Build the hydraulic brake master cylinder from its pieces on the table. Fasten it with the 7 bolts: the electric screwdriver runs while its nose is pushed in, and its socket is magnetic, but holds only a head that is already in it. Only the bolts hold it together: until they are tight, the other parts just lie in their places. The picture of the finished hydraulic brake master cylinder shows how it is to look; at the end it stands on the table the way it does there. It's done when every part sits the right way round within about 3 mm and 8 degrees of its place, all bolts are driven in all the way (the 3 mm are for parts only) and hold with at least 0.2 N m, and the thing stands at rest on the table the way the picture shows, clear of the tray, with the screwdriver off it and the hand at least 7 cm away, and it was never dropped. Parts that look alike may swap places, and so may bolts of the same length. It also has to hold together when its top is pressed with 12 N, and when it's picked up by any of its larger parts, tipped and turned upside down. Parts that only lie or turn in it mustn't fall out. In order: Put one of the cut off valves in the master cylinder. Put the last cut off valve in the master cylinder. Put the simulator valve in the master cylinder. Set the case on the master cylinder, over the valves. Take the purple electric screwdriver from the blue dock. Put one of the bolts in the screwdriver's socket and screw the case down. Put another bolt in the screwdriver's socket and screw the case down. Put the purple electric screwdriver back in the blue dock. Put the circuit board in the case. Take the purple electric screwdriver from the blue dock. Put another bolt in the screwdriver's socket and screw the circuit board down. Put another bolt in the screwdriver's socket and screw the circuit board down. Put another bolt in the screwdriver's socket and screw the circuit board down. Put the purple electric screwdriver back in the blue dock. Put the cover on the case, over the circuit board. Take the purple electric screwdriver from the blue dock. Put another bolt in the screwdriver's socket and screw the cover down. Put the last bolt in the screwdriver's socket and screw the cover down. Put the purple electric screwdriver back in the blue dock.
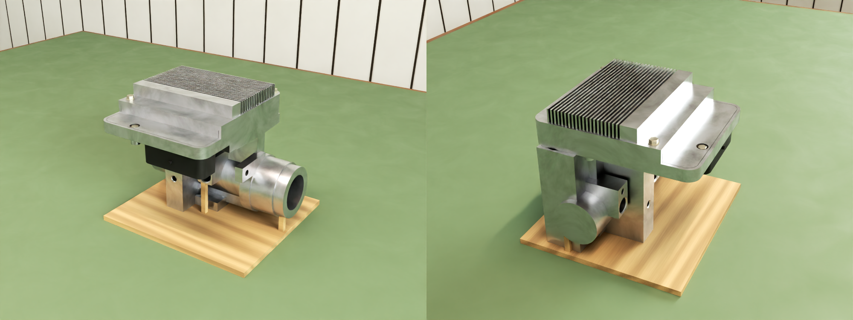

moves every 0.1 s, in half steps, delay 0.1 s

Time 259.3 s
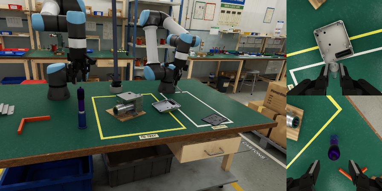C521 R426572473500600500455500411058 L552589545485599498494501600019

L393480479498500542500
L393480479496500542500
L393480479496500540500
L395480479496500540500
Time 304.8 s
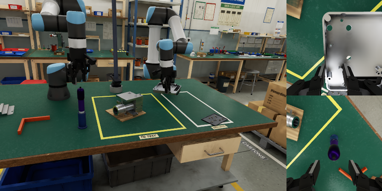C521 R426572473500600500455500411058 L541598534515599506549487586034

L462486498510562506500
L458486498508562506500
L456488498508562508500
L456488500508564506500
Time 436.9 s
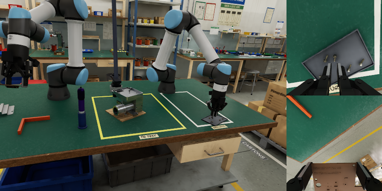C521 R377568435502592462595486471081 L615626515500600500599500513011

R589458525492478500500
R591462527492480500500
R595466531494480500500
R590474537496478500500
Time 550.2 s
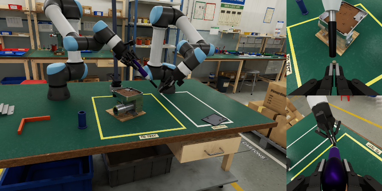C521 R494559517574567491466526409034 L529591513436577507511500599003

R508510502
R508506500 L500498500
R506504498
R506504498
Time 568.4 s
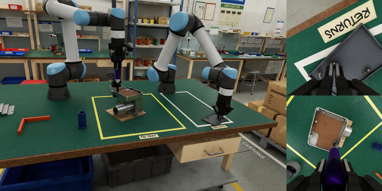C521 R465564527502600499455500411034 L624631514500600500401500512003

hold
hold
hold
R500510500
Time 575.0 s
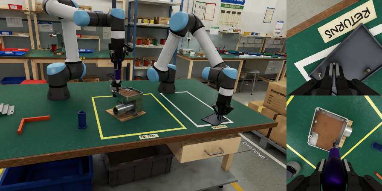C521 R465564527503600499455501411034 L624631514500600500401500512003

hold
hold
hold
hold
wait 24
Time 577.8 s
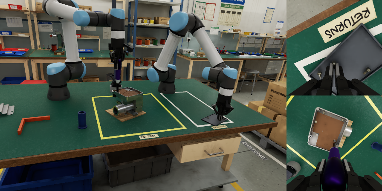C521 R465564527503600499455501411034 L624631514500600500401500512003

hold
hold
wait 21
R500500500 L500492498
R498478500 L496472498
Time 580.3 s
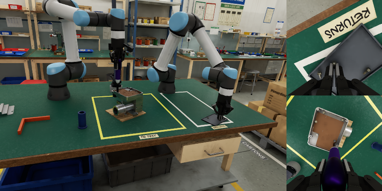C521 R465564527503600499455501411034 L624631514500600500401500512003

R504458496500500494500 L482456497500508504500
R520446491497500478500 L452452500501524510500
R539454484496500460500 L426456502501536516500
R549480478495500448500 L416458500499540518500
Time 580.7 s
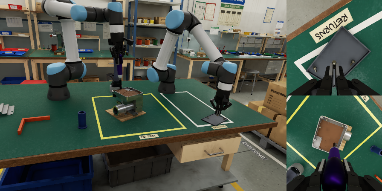C521 R468555525514599498455505411034 L617622514496600500403496524003

R555498477493500442500 L412462500499542522500
R559504477491500437500 L408466499497542522500
R559506477491500437500 L404466499495542522500
R559510481493500444500 L404468501493544524500
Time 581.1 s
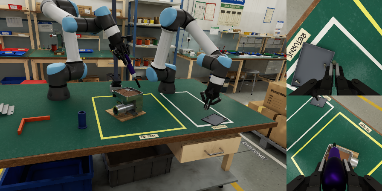C521 R481555520555583493461519410034 L597613514482598502417484553003

R553516485494500456500 L408470501493544524500
R543522490497500476500 L408472501491542524500
R528522495 L404474501489542523500
R514512499500498496500 L406472503487540523500
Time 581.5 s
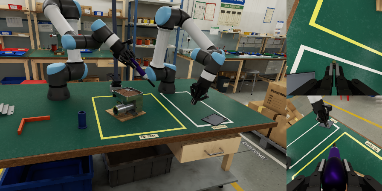C521 R491559518574567491466525409034 L577607514468595503441477578003

L404470503485540525500
L404468499483540525500
L404470497483540523500
L404470499481540525500
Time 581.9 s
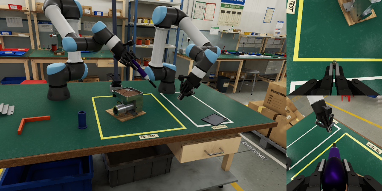C521 R492560518575566492467526409034 L556600514454589504472480594003

L408470499479538525500
L412472498479536523500
L422476498481530521500
L438482497483524519500
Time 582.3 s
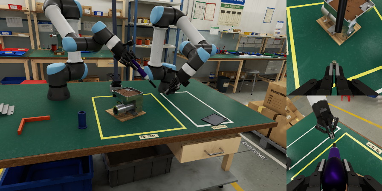C521 R492560518575566492467526409034 L537594514442581506501493600003

L460486496489516513500
L482494497
L494498500498502502500
hold
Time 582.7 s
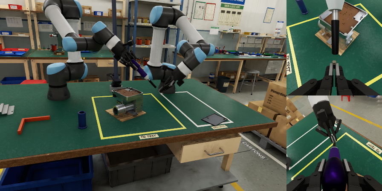C521 R492560518575566492467526409034 L529591513437577507511500599003

hold
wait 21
R500498498
R504496496
R508494494
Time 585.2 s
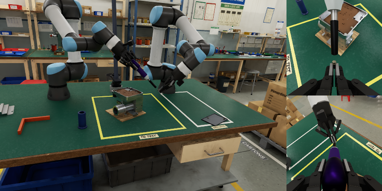C521 R492560517575566492467526409034 L529591513437577507511501599003

R506494494
hold
hold
hold
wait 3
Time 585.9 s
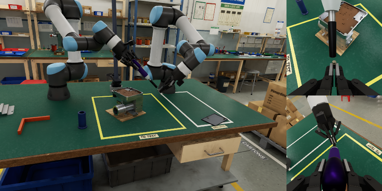C521 R493559516575566492467526409034 L529591513437577507511501599003

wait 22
R500500500
R504506502
R506512502
R506512500
R508510500 L502500500
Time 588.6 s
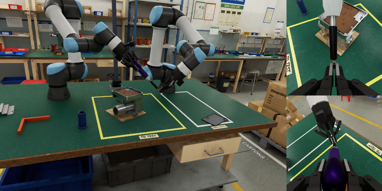C521 R494561517575566492467526409034 L529591513437577507511501599003

R508506500
R508504498
R506504498
R506506498 L498498500
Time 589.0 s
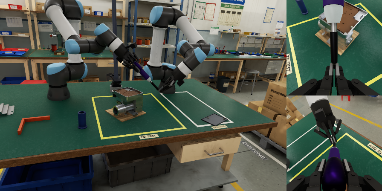C521 R496563517574566492467526409034 L530592513437577507511501599003

R508508498
R508508498
hold
hold
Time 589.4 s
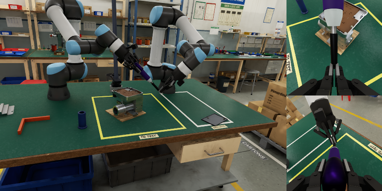C521 R497564517574566492467526409034 L530592513437578507511500599003

R504502500
R502502500
R498500500
R496498502
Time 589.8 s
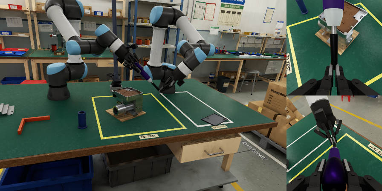C521 R497563517575566492467526409034 L530592513437577507511500599003

hold
R500500500
hold
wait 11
L498500500500500502514
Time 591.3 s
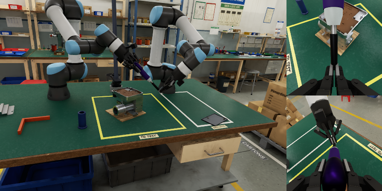C521 R496563517575566492467526409034 L529591513437577507511500599002

L498500500500500502505
L500500500
hold
R496494502500500500500 L504498500
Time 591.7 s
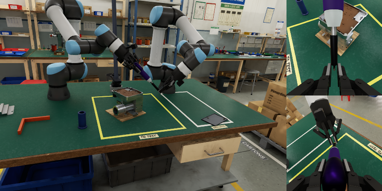C521 R497563517575566491467526409034 L529591513436577507511501599011

R480480505500500504500 L514486497
R463468514501500512500 L522474495
R452462540504500532500 L522470497
R447466565505502552500 L518474499
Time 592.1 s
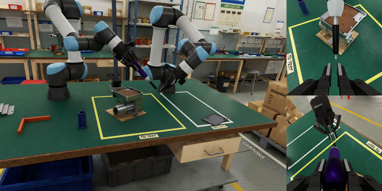C521 R492560518572569492466525409034 L532588513436577507511501599011

R444464579505500562500 L510486499
R444468581507500564500
R446472577509500565500 L500500500
R452482570507500558500
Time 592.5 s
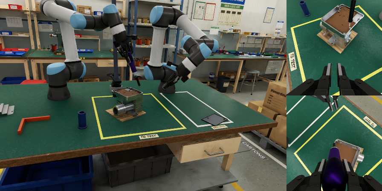C521 R481553533536593495457512410034 L534585512436577507511501599011

R467502550506500542500
R483518527505500524500
R492516510503500512500
R498504504
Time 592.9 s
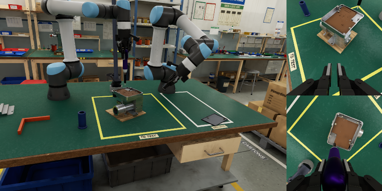C521 R473553544505600499455502411034 L534585513436577507511501599011

hold
hold
hold
hold
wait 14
